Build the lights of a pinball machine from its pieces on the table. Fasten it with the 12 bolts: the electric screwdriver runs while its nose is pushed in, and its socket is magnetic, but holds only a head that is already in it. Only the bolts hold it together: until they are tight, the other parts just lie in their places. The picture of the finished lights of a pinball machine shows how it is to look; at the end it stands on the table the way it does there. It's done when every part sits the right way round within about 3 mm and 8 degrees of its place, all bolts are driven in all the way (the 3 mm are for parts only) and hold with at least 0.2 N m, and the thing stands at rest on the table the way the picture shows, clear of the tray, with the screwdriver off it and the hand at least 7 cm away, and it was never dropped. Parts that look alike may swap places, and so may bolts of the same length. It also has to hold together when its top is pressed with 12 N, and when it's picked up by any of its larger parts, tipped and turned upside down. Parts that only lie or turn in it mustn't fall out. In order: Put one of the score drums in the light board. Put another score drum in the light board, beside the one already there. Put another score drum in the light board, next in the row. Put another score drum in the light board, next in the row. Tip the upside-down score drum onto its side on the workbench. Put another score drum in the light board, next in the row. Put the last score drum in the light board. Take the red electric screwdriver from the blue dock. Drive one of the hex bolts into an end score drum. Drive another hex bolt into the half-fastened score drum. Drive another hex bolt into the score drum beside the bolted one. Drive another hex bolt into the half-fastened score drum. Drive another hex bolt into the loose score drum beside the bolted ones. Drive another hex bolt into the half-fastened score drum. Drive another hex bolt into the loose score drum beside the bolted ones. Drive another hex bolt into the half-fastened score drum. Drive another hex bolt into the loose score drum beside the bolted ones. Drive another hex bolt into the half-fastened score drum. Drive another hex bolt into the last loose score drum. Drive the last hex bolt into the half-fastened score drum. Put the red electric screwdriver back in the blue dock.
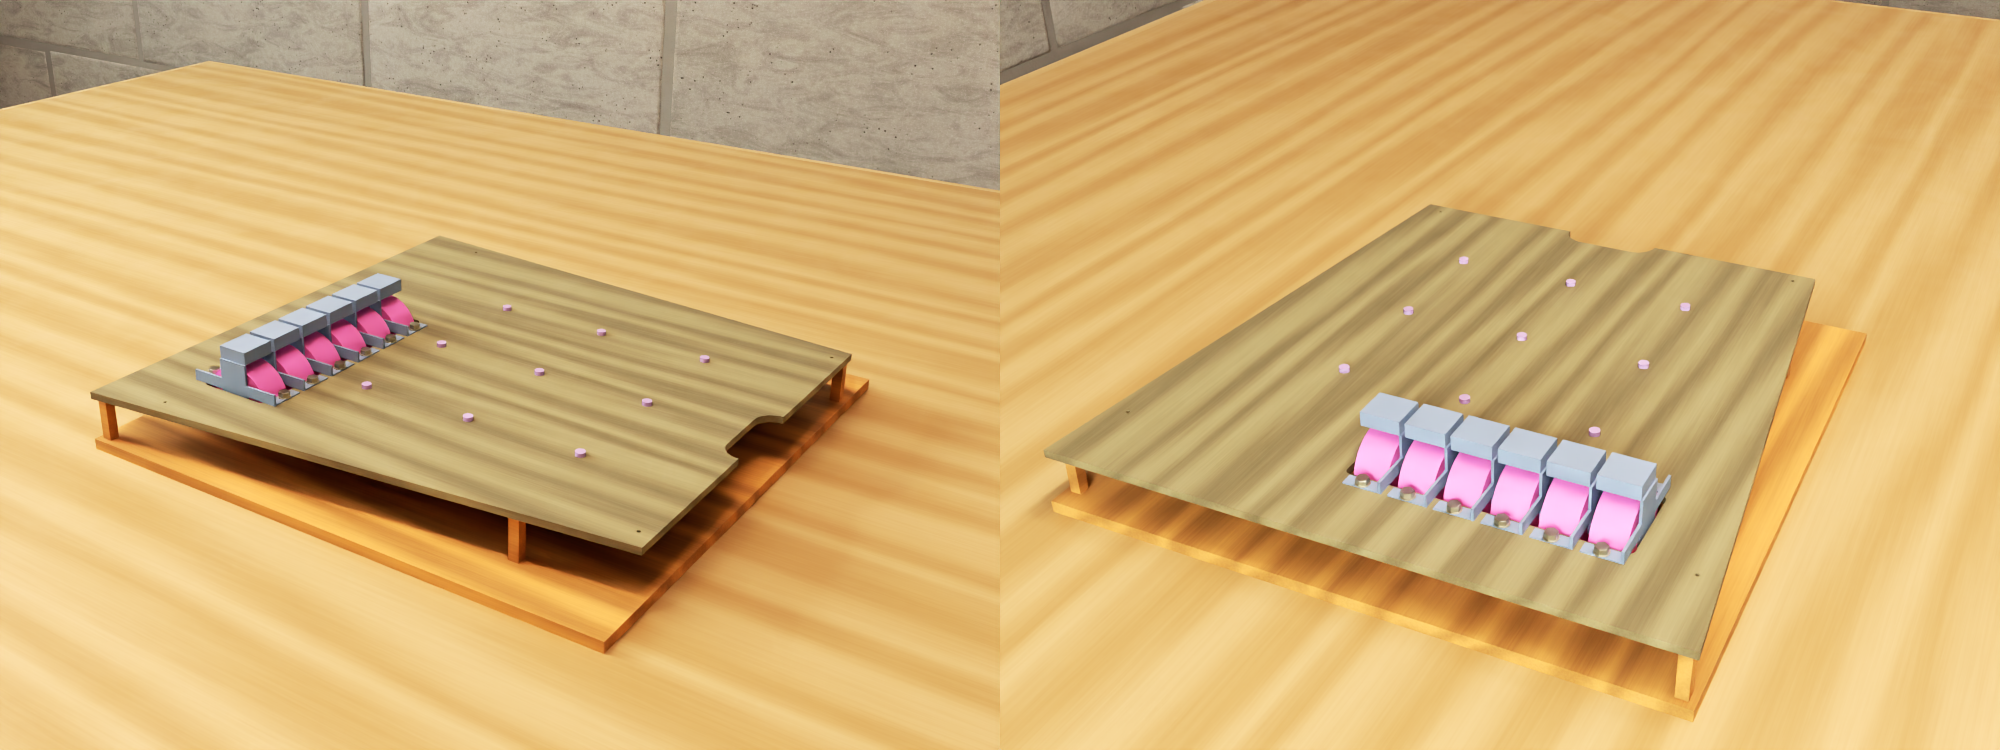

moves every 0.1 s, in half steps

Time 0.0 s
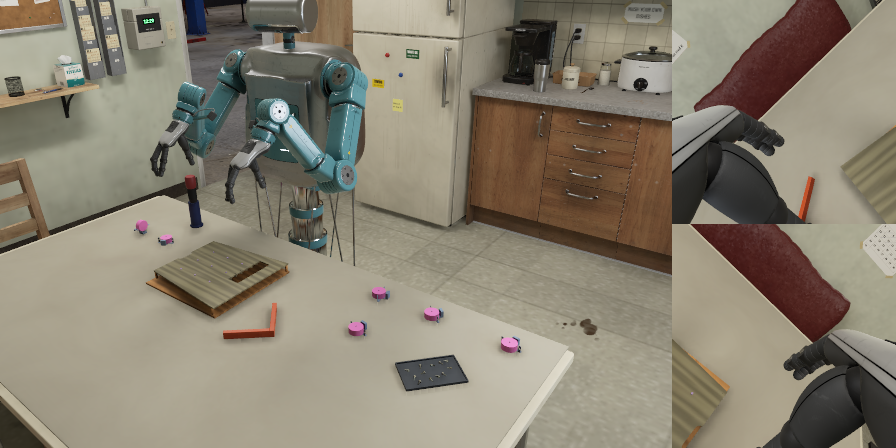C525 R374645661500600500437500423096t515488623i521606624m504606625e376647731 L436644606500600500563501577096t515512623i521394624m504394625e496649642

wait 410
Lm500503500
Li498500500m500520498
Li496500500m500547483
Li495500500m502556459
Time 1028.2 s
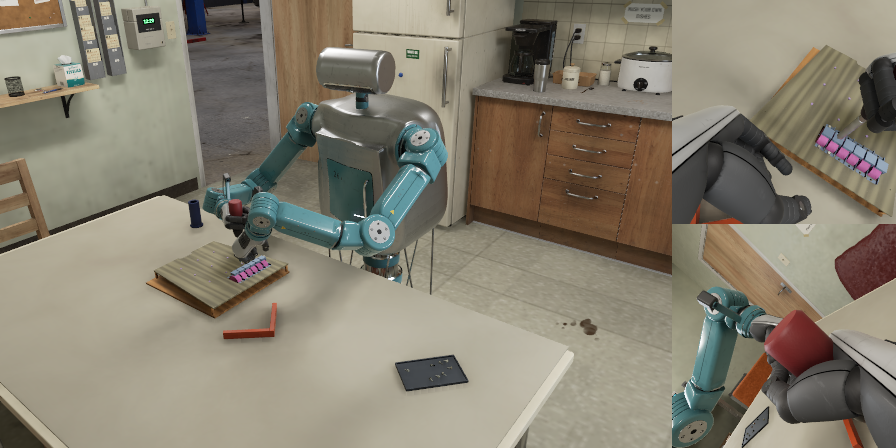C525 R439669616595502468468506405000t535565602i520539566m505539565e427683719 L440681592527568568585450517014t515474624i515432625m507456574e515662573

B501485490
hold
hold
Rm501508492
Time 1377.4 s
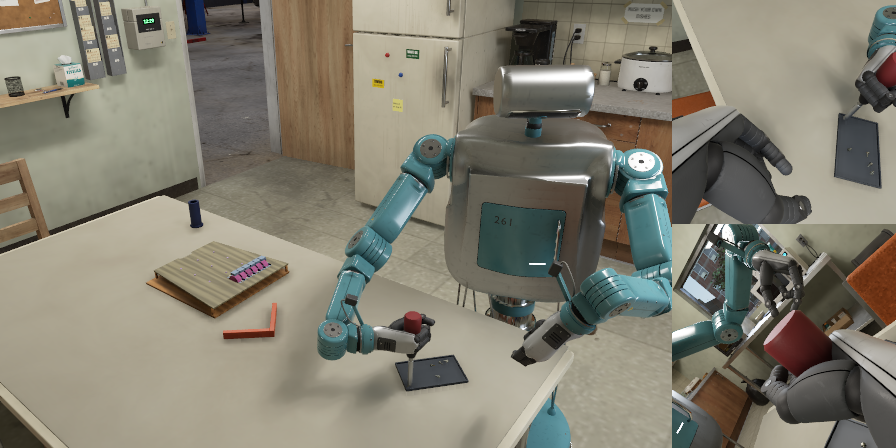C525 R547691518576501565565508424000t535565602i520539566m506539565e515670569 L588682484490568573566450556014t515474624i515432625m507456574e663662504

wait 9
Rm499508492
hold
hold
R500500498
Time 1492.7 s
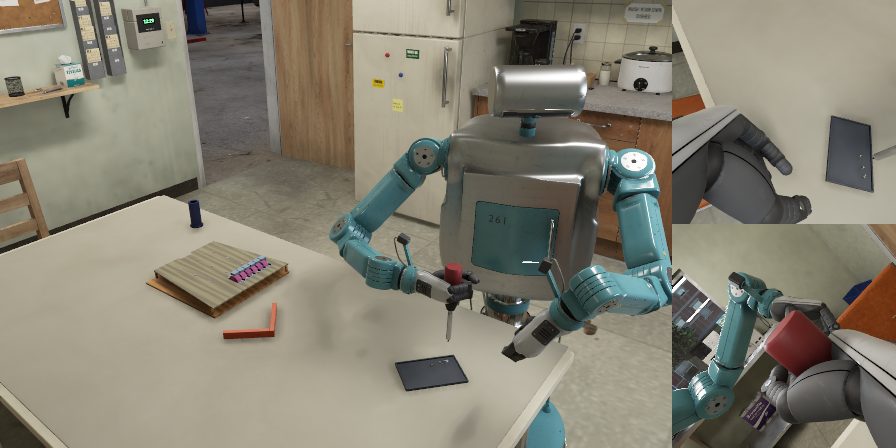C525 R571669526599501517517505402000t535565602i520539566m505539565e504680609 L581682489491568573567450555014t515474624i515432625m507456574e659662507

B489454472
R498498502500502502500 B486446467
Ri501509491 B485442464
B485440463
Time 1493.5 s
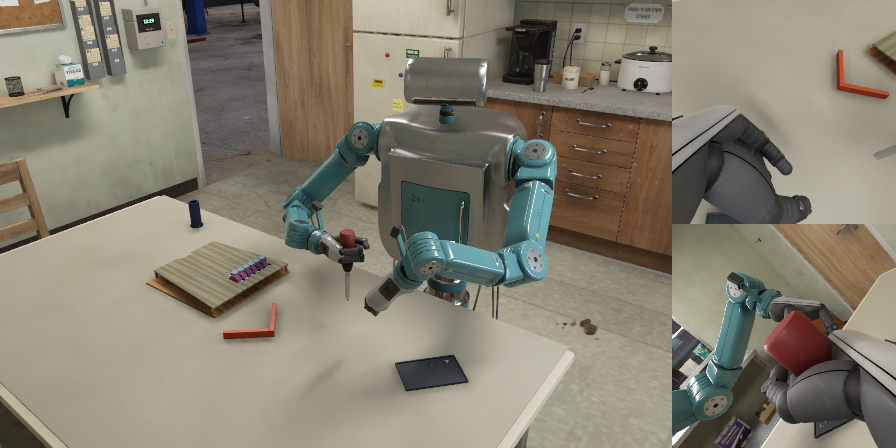C525 R515669568600501496496506400000t535565602i520539566m505539565e467679663 L518681530507568573577450540014t515474624i515432625m507456574e598662532

B493471481
B496483489
R504500497 B499493495
B501492495
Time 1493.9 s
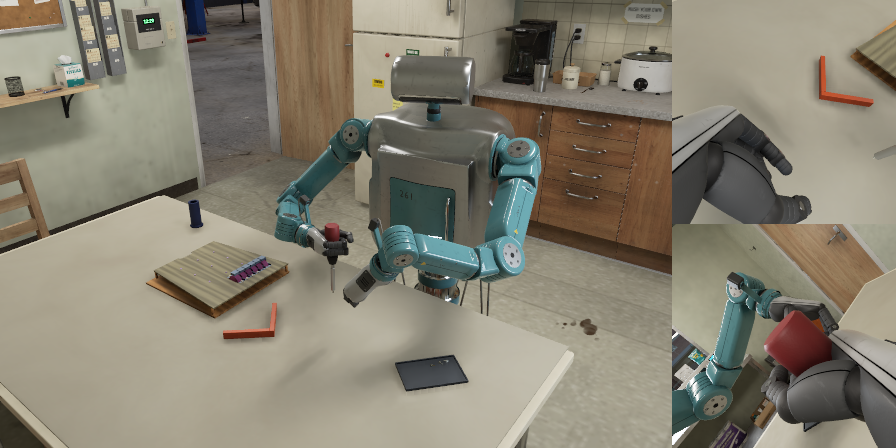C525 R508669575600501493492506400000t535565602i520539566m505539565e462679674 L510682537509568573578450537014t515474624i515432625m507456574e587662538

B501480488
B501466479
B501454472
B501446467
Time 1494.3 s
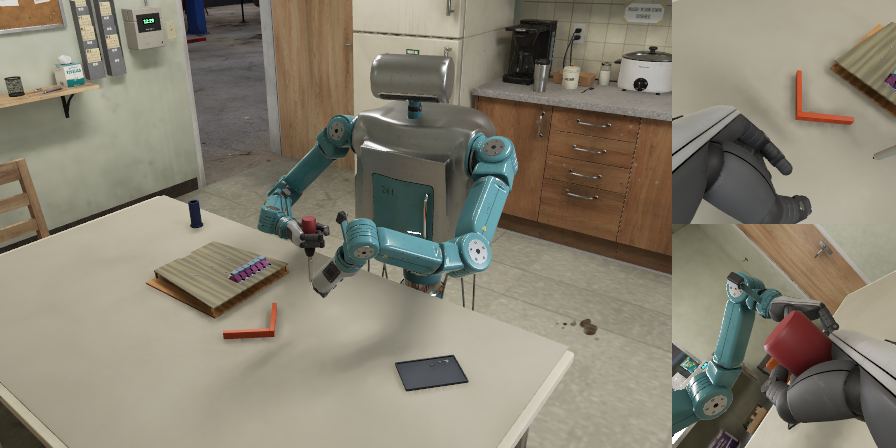C525 R490669588599501486486506401000t535565602i520539566m505539565e452679688 L489682550514568572580450532014t515474624i515432625m507456574e570662544

B501441464
B501438462
B501438462
B501442465
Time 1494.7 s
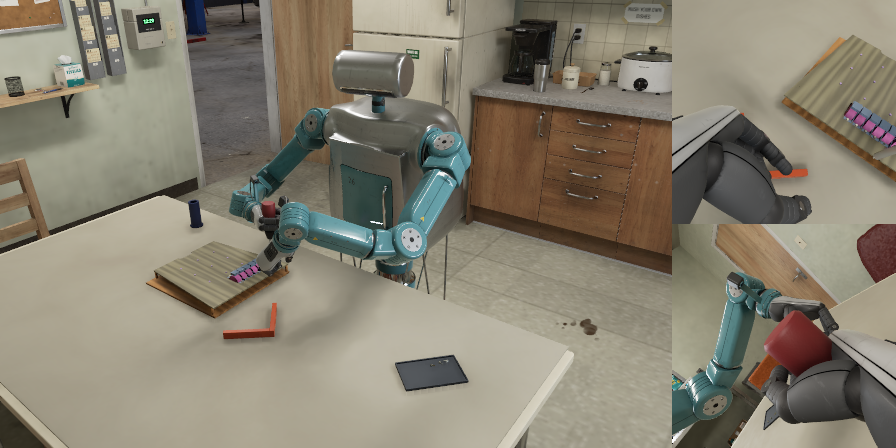C525 R461669614597501474474506404000t535565602i520539566m505539565e435679717 L455682577522568570583450522014t515474624i515432625m507456574e535662560

B501449469
B501458474
B500469480
B500481487
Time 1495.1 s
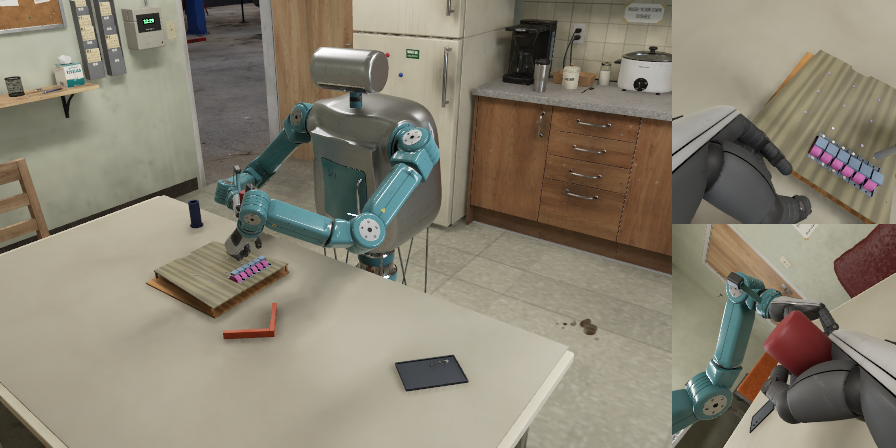C525 R444669632594501467467506406000t535565602i520539566m505539565e425679739 L436682595528568568585449516014t515474624i515432625m507456574e512662575

hold
hold
hold
hold
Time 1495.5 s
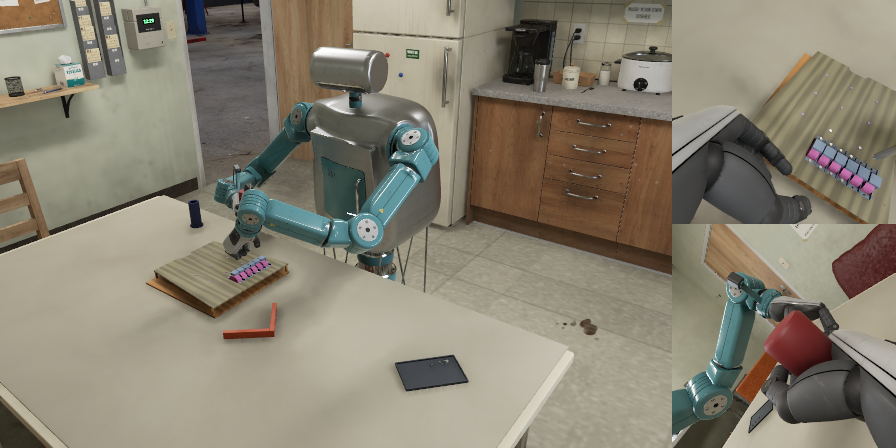C525 R444669632594501467467506406000t535565602i520539566m505539565e425679741 L436682595527568568585450516014t515474624i515432625m507456574e510662576

hold
hold
hold
hold
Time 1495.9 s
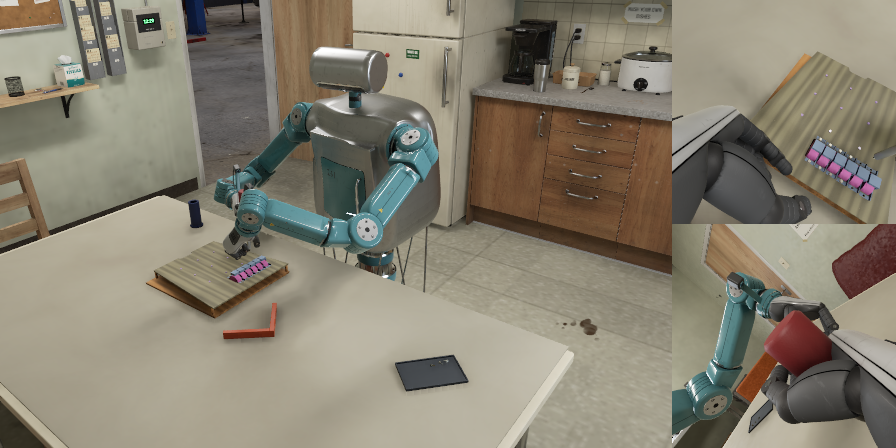C525 R444669632594501467467506406000t535565602i520539566m505539565e425679741 L436682596527568568585450516014t515474624i515432625m507456574e510662576

hold
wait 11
Rm500507491
hold
hold
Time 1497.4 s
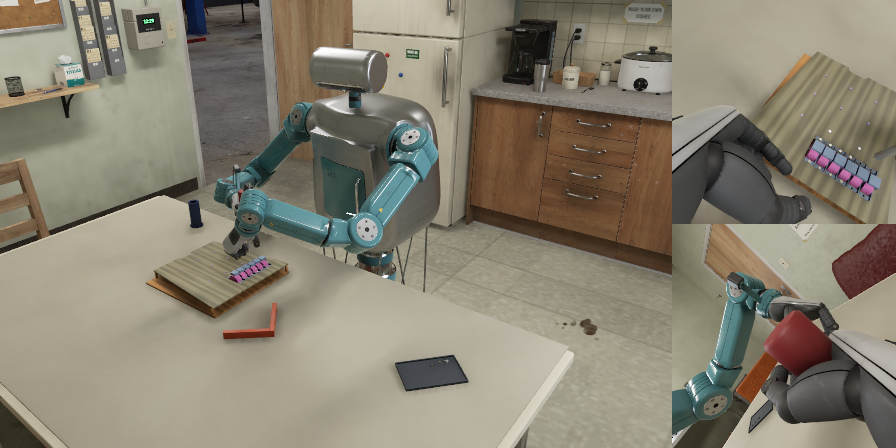C525 R444669633594501467467506406000t535565602i520539566m505539565e425679741 L436682596528568568585450516014t515474624i515432625m507456574e510662576

Rm500508492
hold
hold
hold
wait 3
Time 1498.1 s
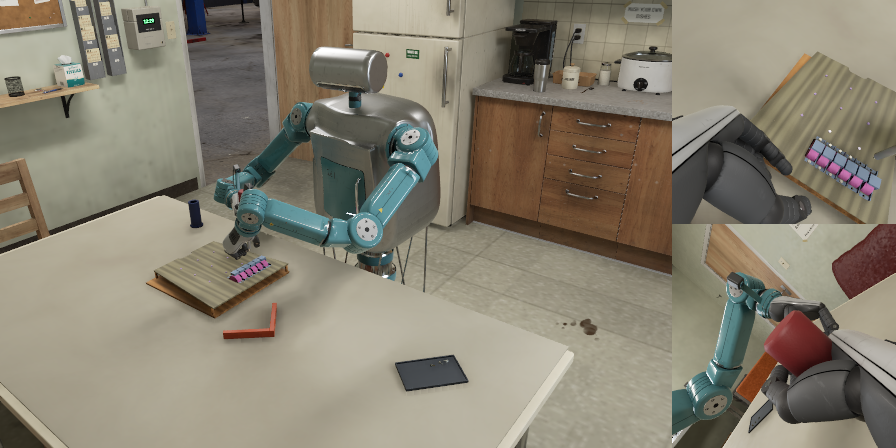C525 R444669633594501467467506406000t535565602i520539566m505539565e425679741 L436682596528568568585450516014t515474624i515432625m507456574e510662576

hold
Ri501509492
hold
Rm500508493
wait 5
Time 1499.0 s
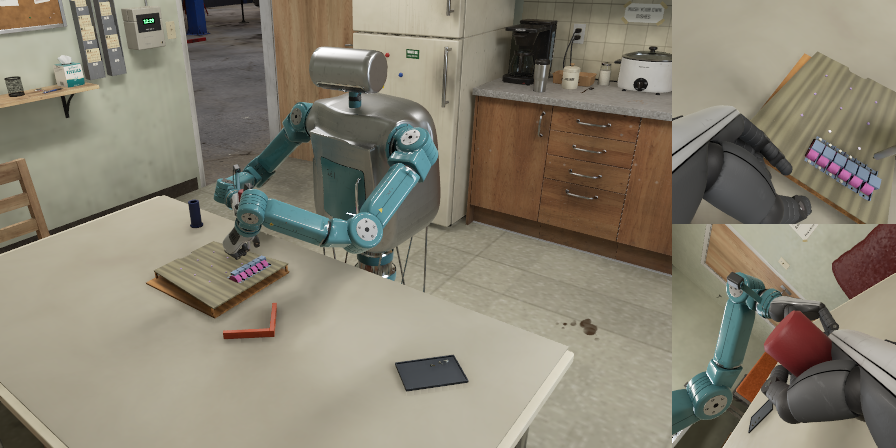C525 R444669633594501467467506406000t535565602i520539566m506539565e425679741 L436682596528568568585450516014t515474624i515432625m507456574e510662576

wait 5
Rm501508492
hold
hold
hold
Rm500508492
hold
hold
hold
hold
Ri502508491
hold
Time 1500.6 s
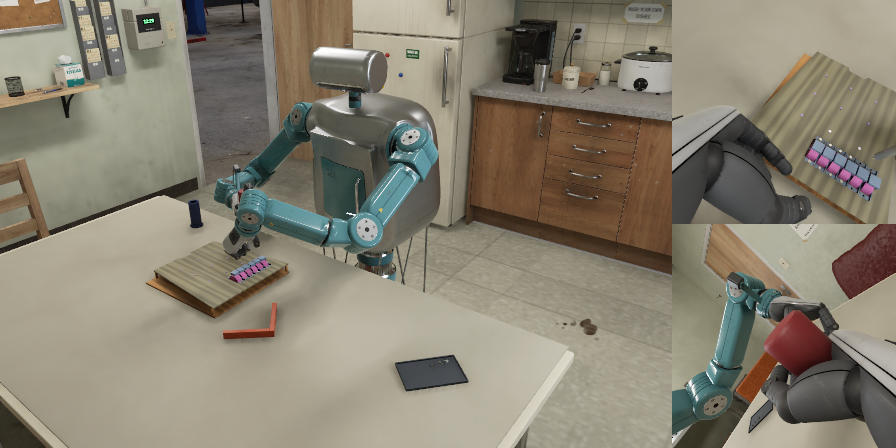C525 R444669633594501467467506406000t535565602i520539566m506539565e425679741 L436682596528568568585450516014t515474624i515432625m507456574e510662576

hold
hold
Rm499508492
hold
hold
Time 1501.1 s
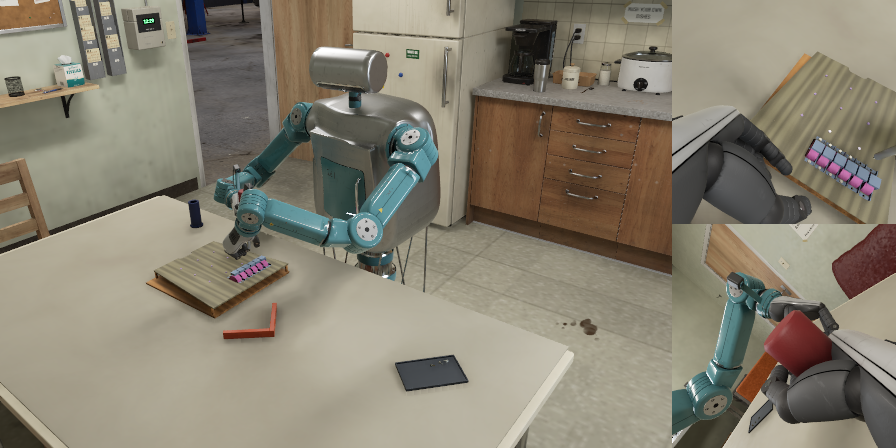C525 R444669633594501467467506406000t535565602i521539566m505539565e425679741 L436682596528568568585450516014t515474624i515432625m507456574e510662576

hold
Rm500508492
Ri501509492
hold
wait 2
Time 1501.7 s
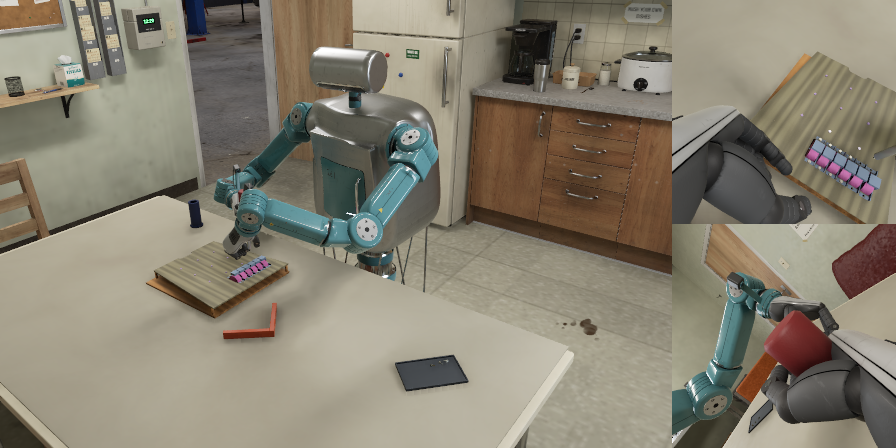C525 R444669633594501467467506406000t535565602i520539566m505539565e425679741 L436682596528568568585450516014t515474624i515432625m507456574e510662576

Ri501509491
hold
Rm501508492
hold
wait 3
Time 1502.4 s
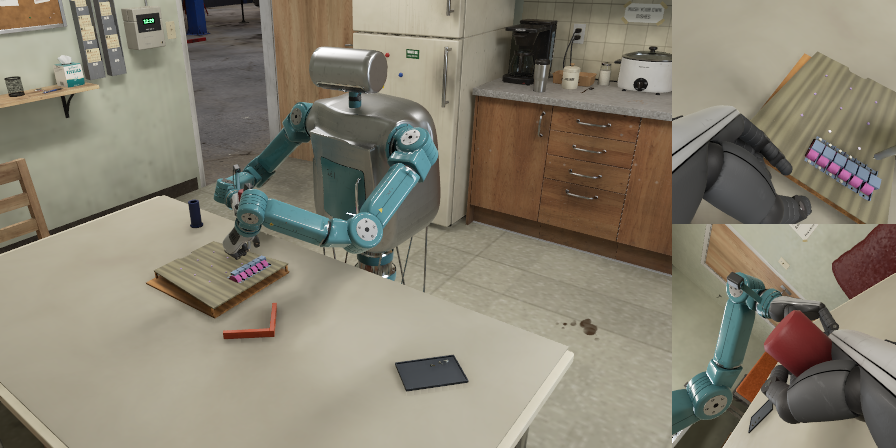C525 R444669633594501467467506406000t535565602i520539566m506539565e425679741 L436682596528568568585450516014t515474624i515432625m507456574e510662576

Rm500508492
hold
hold
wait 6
R500504500
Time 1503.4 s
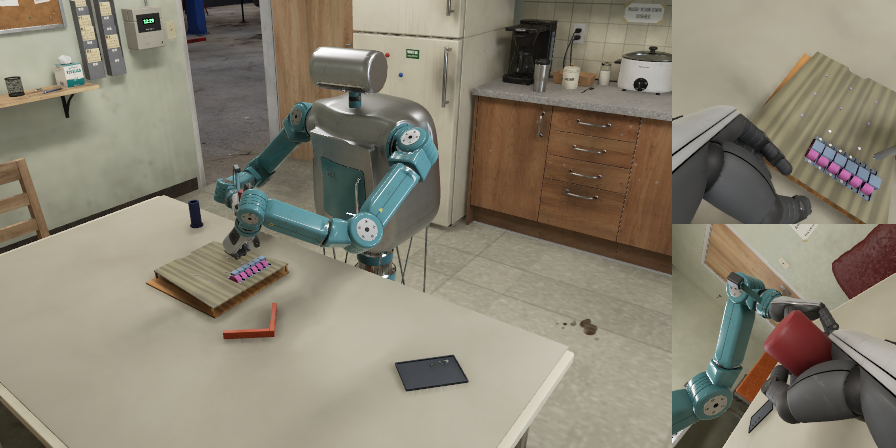C525 R444669633594501467467506406000t535565602i520539566m506539565e425679741 L436682596528568568585450516014t515474624i515432625m507456574e510662576

R498522502
R497538505m499508492
R497544507502502500500
R499540504
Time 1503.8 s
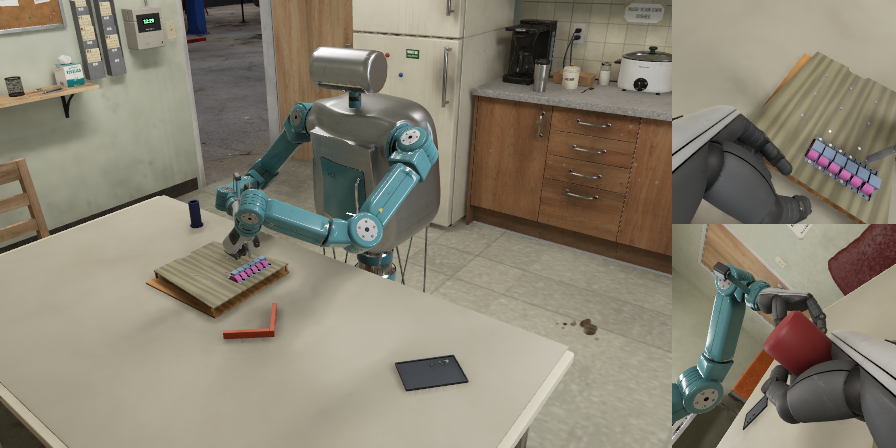C525 R443677634594501466466507406000t535565602i520539566m505539565e428681741 L436682596528568568585450516014t515474624i515432625m507456574e510662576

R500526502
R500516500
R500510500
R500506500m501508492
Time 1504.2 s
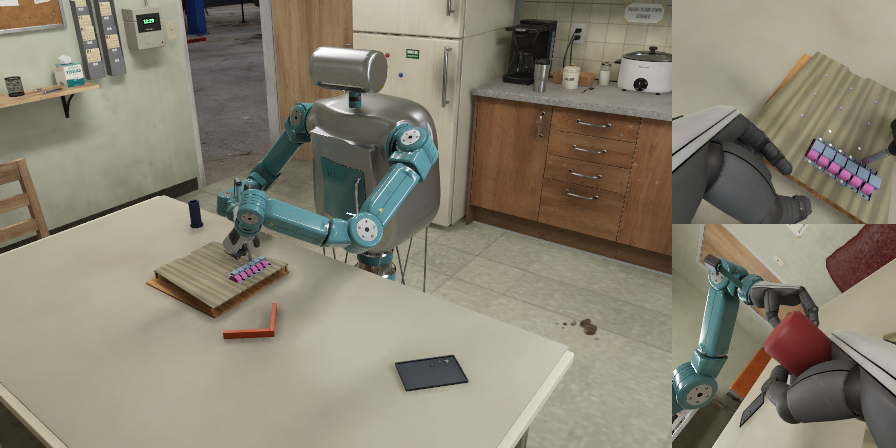C525 R443681634594501466466507406000t535565602i520539566m505539565e429683741 L436682596528568568585450516014t515474624i515432625m507456574e510662576

hold
R500500500
hold
hold
hold
Ri501509492
hold
hold
hold
Rm500508492
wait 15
Ri501508491
hold
hold
hold
hold
hold
Rm499508492
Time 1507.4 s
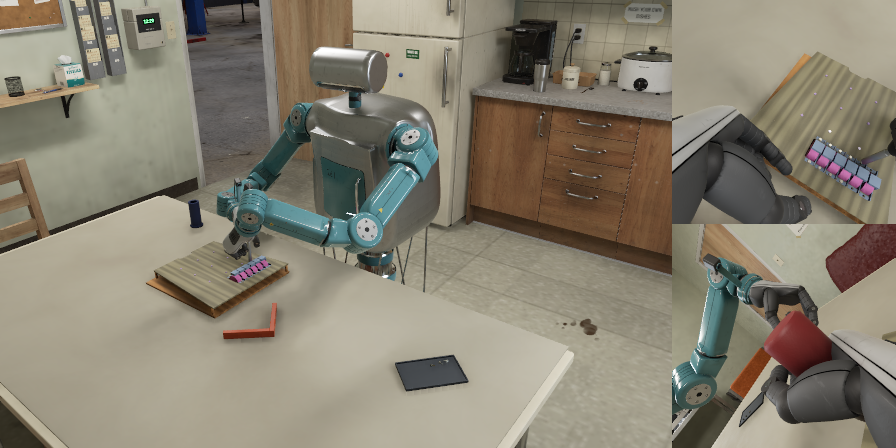C525 R443681634594501466466507406000t535565602i520539566m505539565e429683741 L436682596528568568585450516014t515474624i515432625m507456574e510662576

hold
hold
Rm500508492
hold
hold
Rm501508492
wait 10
R500500500i502509492
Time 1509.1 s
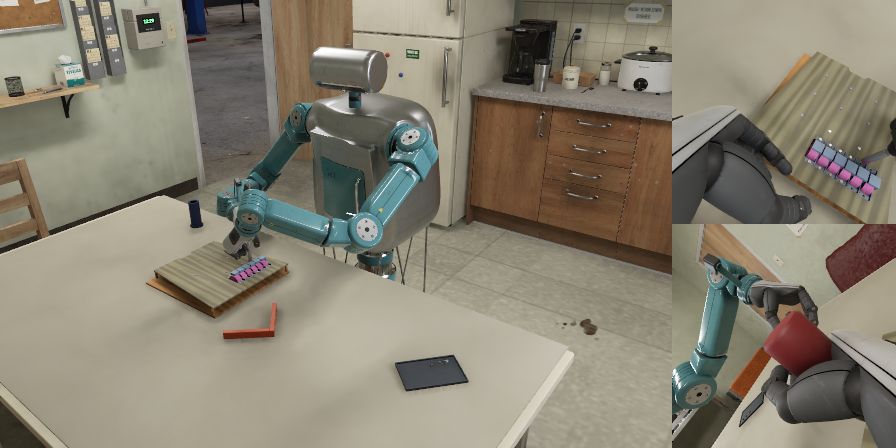C525 R443681634594501466466507406000t535565602i520539566m506539565e429683741 L436682596528568568585450516014t515474624i515432625m507456574e510662576

R500502502
R500504502500498500500
R500504502
R500502500
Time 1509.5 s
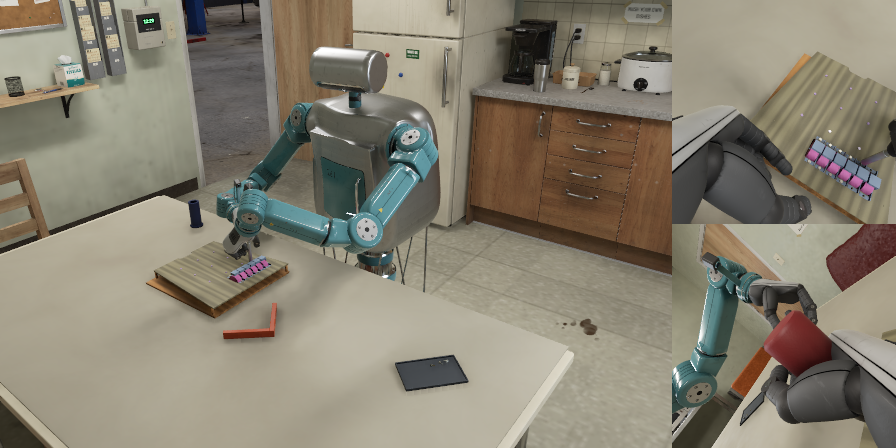C525 R443682634594500467467507406000t535565602i521539566m506539565e430683741 L436682596528568568585450516014t515474624i515432625m507456574e510662576

R500502500
R500502500i501509491
hold
R500502500
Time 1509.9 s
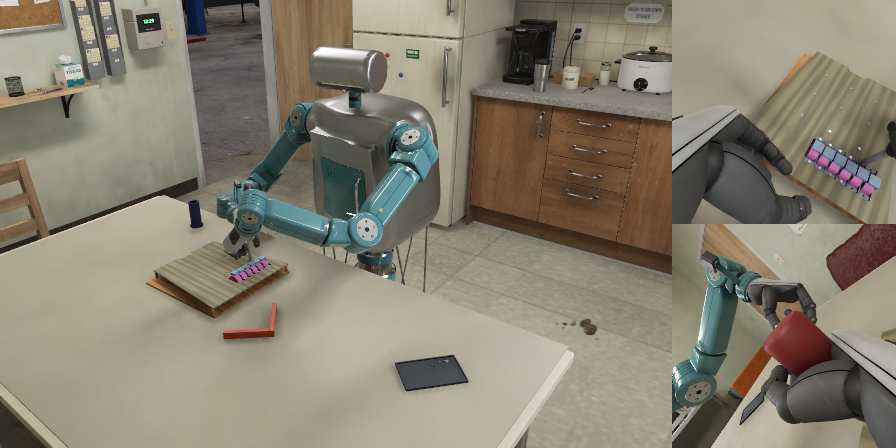C525 R443682634594500467467507406000t535565602i521539566m506539565e430684741 L436682596528568568585450516014t515474624i515432625m507456574e510662576

Rm499508492
hold
hold
hold
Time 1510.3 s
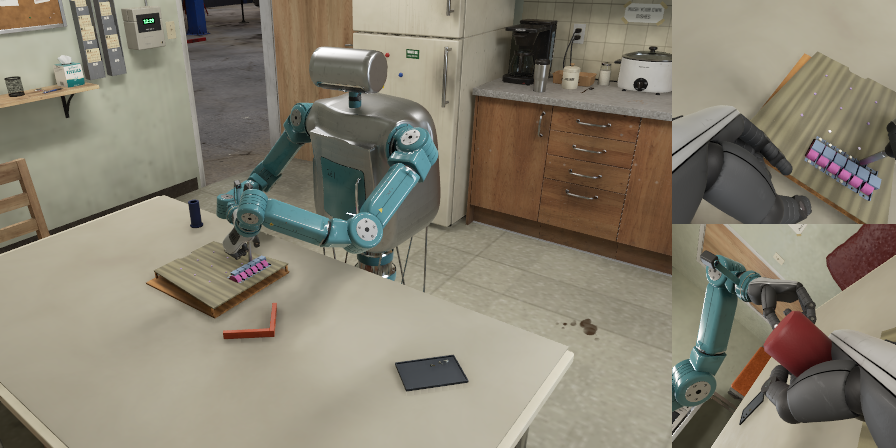C525 R443682634594500467467507406000t535565602i520539566m505539565e430684741 L436682596528568568585450516014t515474624i515432625m507456574e510662576

Ri501509491m500508492
hold
hold
Rm501508492
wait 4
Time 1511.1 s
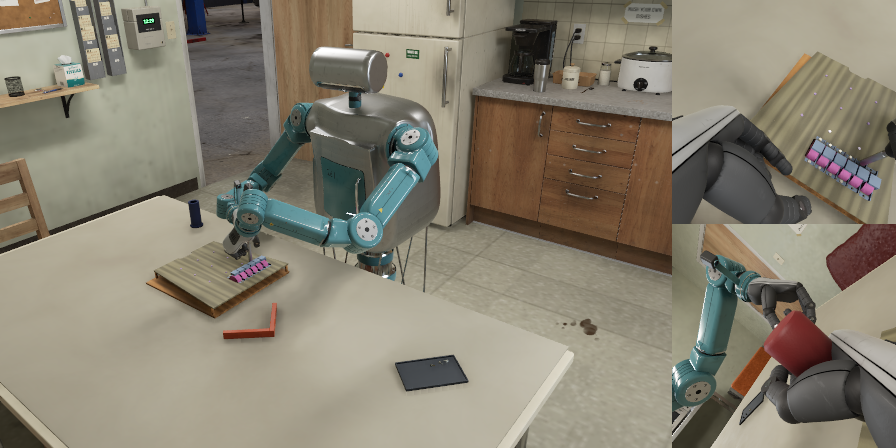C525 R443682634594500467467507406000t535565602i520539566m506539565e430684741 L436682596528568568585450516014t515474624i515432625m507456574e510662576

hold
hold
hold
hold
hold
hold
Ri501509492
hold
Rm500508492
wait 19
Ri501509491
hold
hold
hold
hold
hold
hold
hold
hold
hold
hold
hold
Rm499508492
hold
R500500500
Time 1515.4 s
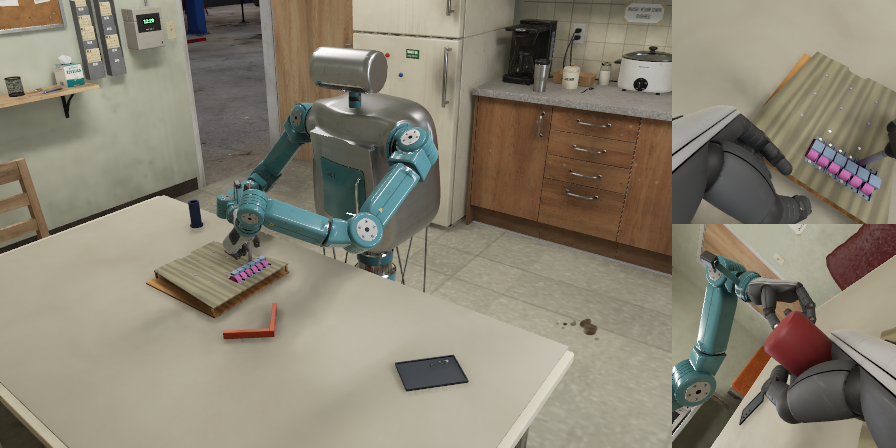C525 R443682634594500467467507406000t535565602i520539566m505539565e430684741 L436682596528568568585450516014t515474624i515432625m507456574e510662576

hold
Rm501507491
R500502500
hold
R500502500
Ri502509491
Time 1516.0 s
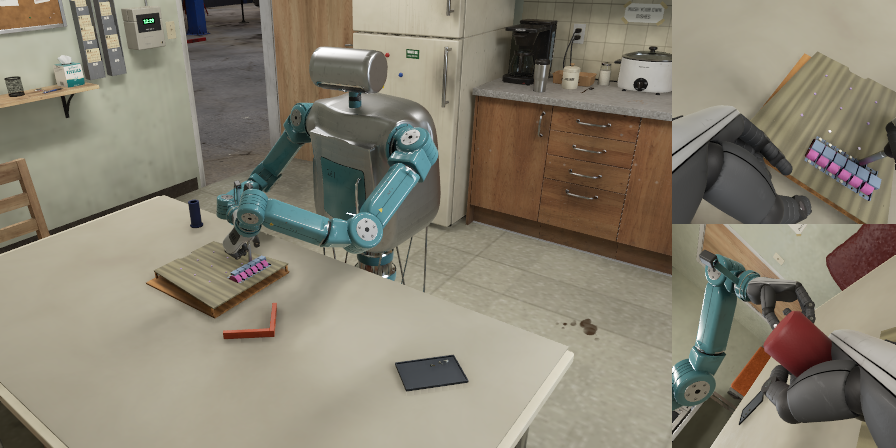C525 R443683634594501467467507406000t535565602i520539566m505539565e430684741 L436682596527568568585450516014t515474624i515432625m507456574e510662576

hold
R500502500
Rm500508492
R500502500
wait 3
Ri501509492
hold
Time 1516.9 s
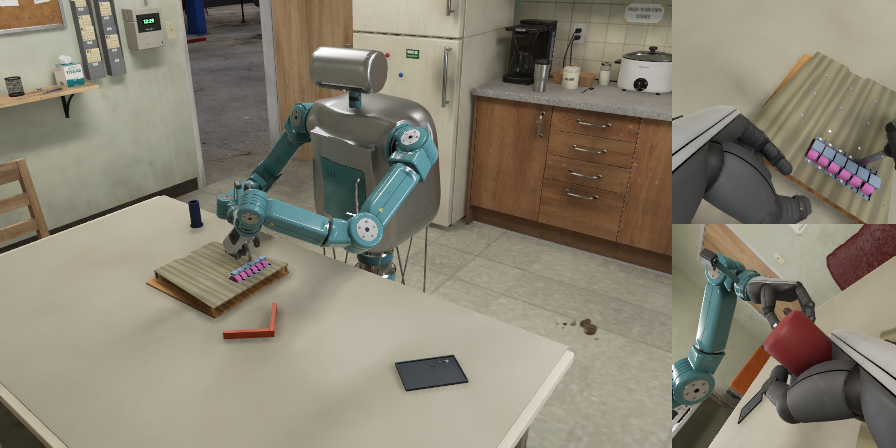C525 R443683634594501467467506406000t535565602i521539566m506539565e430684740 L436682596527568568585450516014t515474624i515432625m507456574e510662576

hold
hold
hold
Rm500508493
hold
hold
Ri500509492
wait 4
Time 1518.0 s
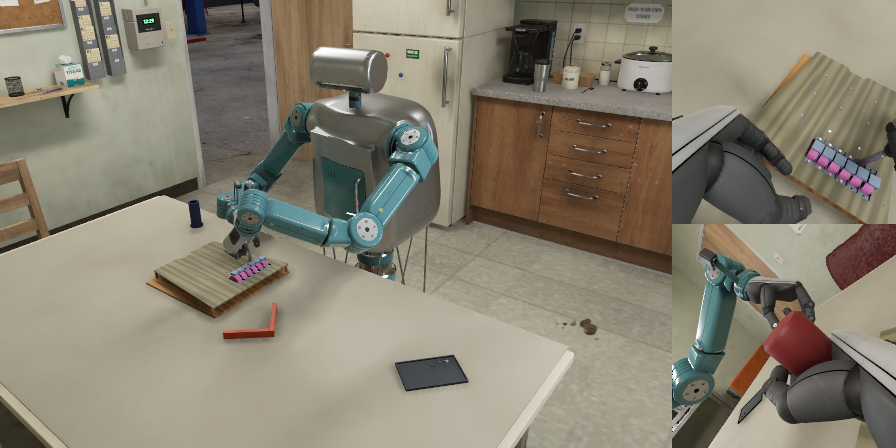C525 R443683634594501467467507406000t535565602i520539566m505539565e430684741 L436682596527568568585450516014t515474624i515432625m507456574e510662576

Rm500508492
Ri501509491
hold
hold
Ri502509491
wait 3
R500502500
R502502500
R506502499
R506502499
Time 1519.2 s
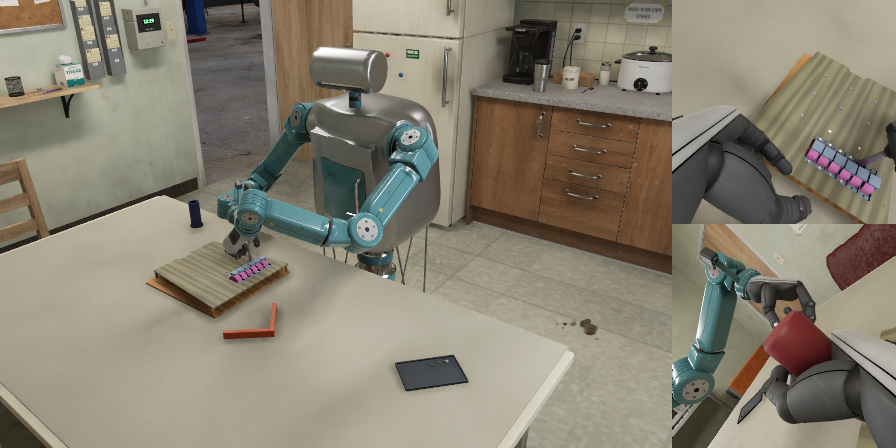C525 R444683634594502467467506406000t535565602i520539566m505539565e430684741 L436682596528568568585450516014t515474624i515432625m507456574e510662576

hold
R502500502
hold
R502500500i501509491
R502500498
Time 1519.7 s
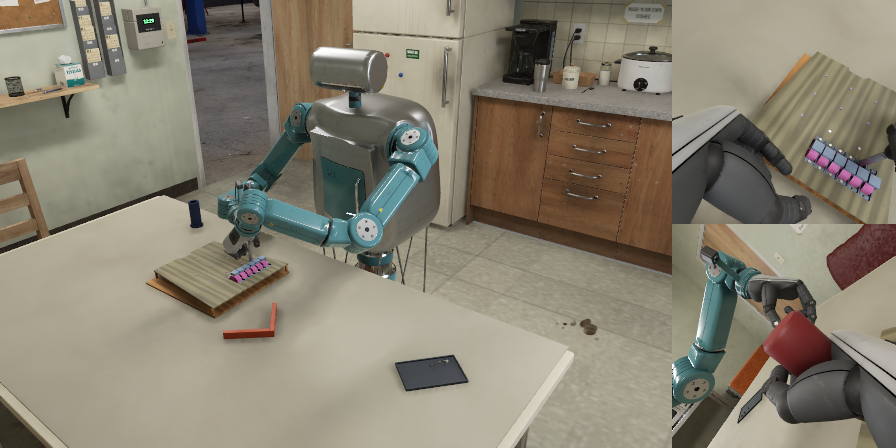C525 R444683634594502467467506406000t535565602i520539566m505539565e430684741 L436682596528568568585450516014t515474624i515432625m507456574e510662576

R499500496
R498500498
R498500502
R498500502
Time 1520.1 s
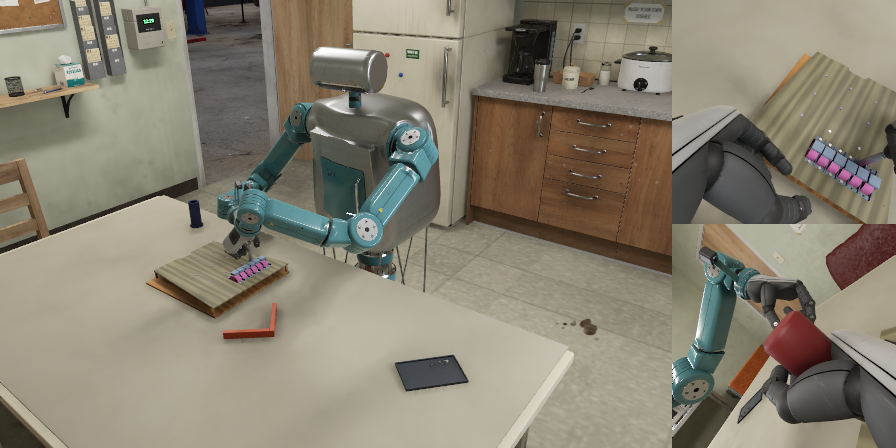C525 R444683634594502467467507406000t535565602i520539566m505539565e430684741 L436682596527568568585450516014t515474624i515432625m507456574e510662576

hold
hold
hold
Rm500507491
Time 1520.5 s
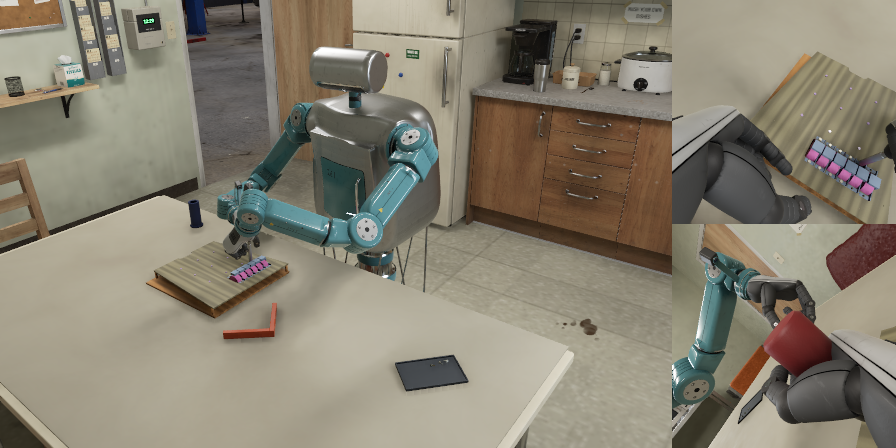C525 R444683634594501467467507406000t535565602i520539566m505539565e430684741 L436682596527568568585450516014t515474624i515432625m507456574e510662576

hold
hold
hold
Rm500508492
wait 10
Ri501509492
hold
hold
Rm501508493
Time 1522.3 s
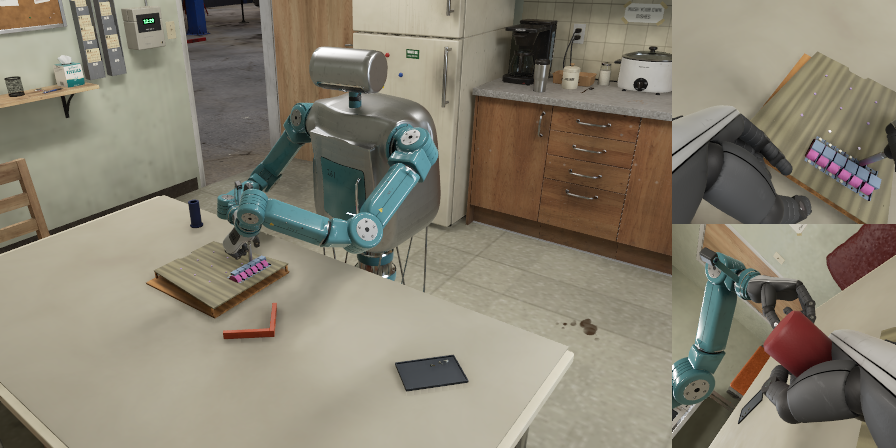C525 R444683634594501467467506406000t535565602i520539566m505539565e430684741 L436682596527568568585450516014t515474624i515432625m507456574e510662576

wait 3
R500502500m500508492
R500504500
hold
R500506500
hold
